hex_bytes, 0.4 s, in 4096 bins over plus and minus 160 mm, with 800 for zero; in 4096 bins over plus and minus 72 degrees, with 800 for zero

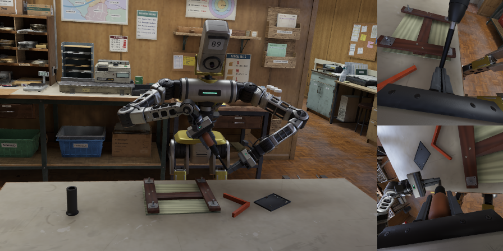R 137 529 1545, 57 82 6, -81 57 -12, 34. L 238 657 1555, -77 63 -7, -10 -1 100, 2. Base. Camera 1515, 2 28 96, 100 -6 0

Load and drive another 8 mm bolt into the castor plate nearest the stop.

80B8007A0800800800C687F87FF8098018467F9FF0800800800
